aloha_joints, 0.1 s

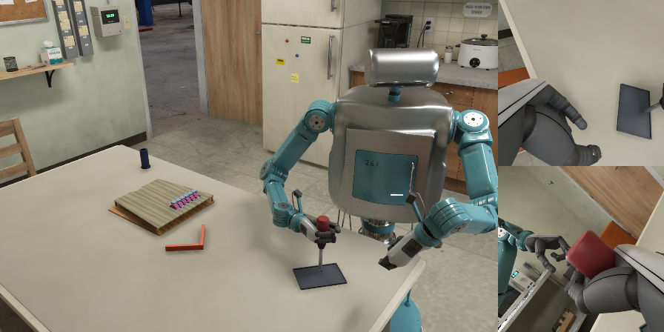R joints 1 36 -16 112 118 -38 7, 401 -96 153, -17 99 2, 98 17 -5, 0, tips 34 65 102, 20 39 65, 6 39 65. L joints 65 13 -37 75 70 -99 34, 510 35 178, -66 -34 -68, -74 44 50, 14, tips 15 -26 124, 15 -68 125, 7 -44 74. Torso joints 268. Base. Camera 1513 8 899, -85 -31 -43, -33 94 -3
[1.128, 0.218, -0.639, 1.311, 1.219, -1.721, 0.599, 0.15, 0.015, -0.026, 0.124, 0.015, -0.068, 0.125, 0.007, -0.044, 0.074, 0.025, 0.626, -0.283, 1.949, 2.065, -0.656, 0.114, 0.00, 0.034, 0.065, 0.102, 0.020, 0.039, 0.065, 0.006, 0.039, 0.065, 0.268, 0.000, 0.000, 0.000]

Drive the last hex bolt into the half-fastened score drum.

[1.128, 0.219, -0.639, 1.311, 1.220, -1.721, 0.599, 0.15, 0.015, -0.027, 0.124, 0.015, -0.068, 0.125, 0.006, -0.044, 0.074, 0.024, 0.620, -0.283, 1.938, 2.063, -0.662, 0.102, 0.00, 0.034, 0.066, 0.102, 0.022, 0.048, 0.058, 0.006, 0.047, 0.057, 0.268, 0.000, 0.000, 0.000]
